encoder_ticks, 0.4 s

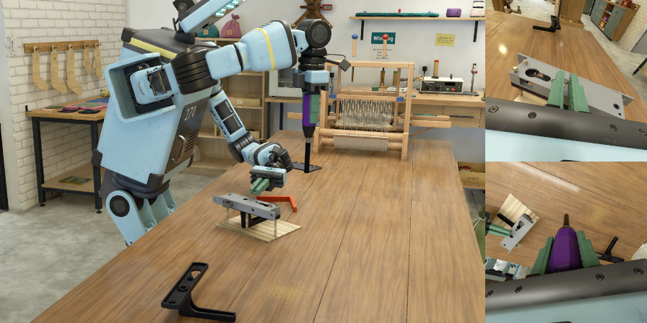R joints 124 49 -88 81 -81 106 3, 532 -349 403, 0 0 -100, 50 -86 0, 34. L joints 43 13 -54 93 -85 52 -70, 345 -134 128, -21 -95 -22, -98 21 0, 8. Torso joints 472. Base. Camera 706 -1750 637, -24 94 -24, 97 24 1
3461,2607,1048,2967,1122,3256,2080,34,2536,2198,1431,3105,1084,2639,1254,8,472,0,0,2048

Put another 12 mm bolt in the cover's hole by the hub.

3462,2606,1049,2966,1122,3257,2081,0,2531,2195,1432,3092,1089,2640,1237,0,473,0,0,2048
